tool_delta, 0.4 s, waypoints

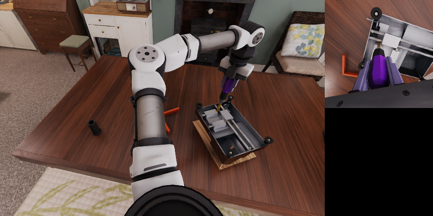R 281 425 503, 0 100 0, 74 0 -67, 29. Base. Head 11 48. Camera 694, 0 74 67, 100 0 0

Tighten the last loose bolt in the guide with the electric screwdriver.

R500500499500500500488 B500500500
